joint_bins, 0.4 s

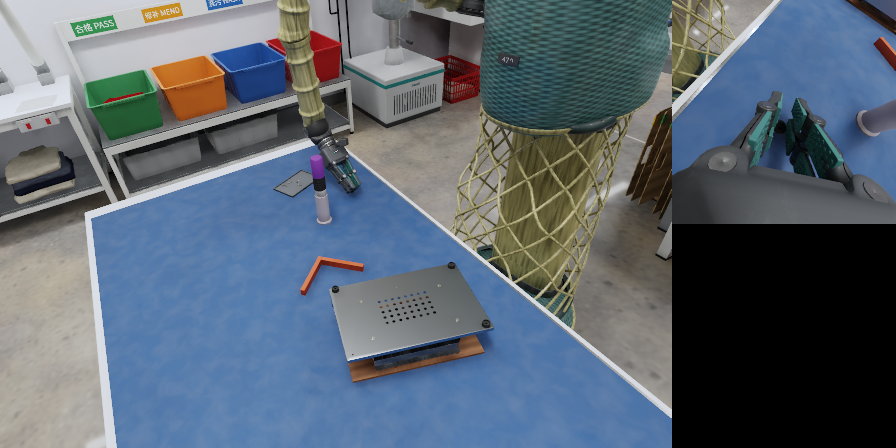R joints 107 22 -18 111 69 -56 -12, 484 -331 38, -3 75 -66, 100 3 0, 16. Torso joints 769. Base. Camera 1188 669 831, -42 -67 -61, -80 59 -9

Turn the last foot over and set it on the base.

108 148 138 100 100 74 141 0 124 128 128 128
